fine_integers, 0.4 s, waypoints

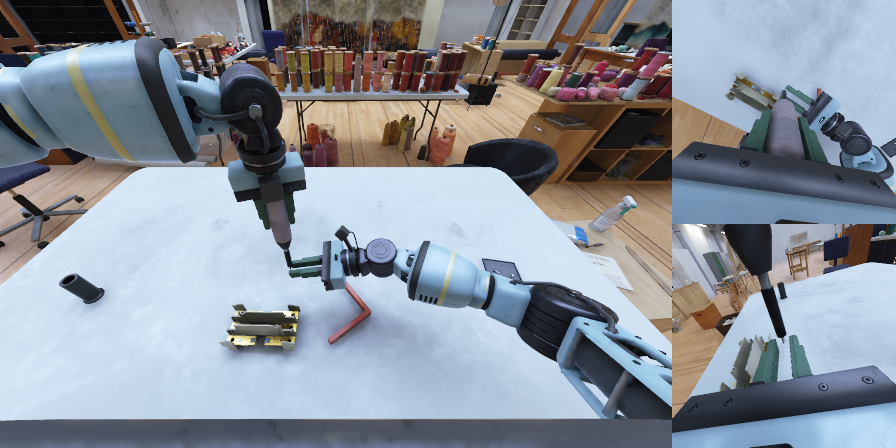R 482 99 135, 0 98 -21, 100 -1 -2, 17. L 484 109 300, 0 1 -100, 32 -95 -1, 36. Base. Head 0 45. Camera 174 0 599, 71 0 -71, 0 -100 0
48221,9864,13514,-13732,-13489,-10928,1656,48446,10942,30025,-30927,-5091,20,3608,0,0,0,-7,7867

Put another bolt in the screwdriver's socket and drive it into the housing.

47449,7570,12988,-14066,-13464,-11011,1655,47139,12252,29799,-30924,-5093,7,29,0,-20,-1,-21,7867
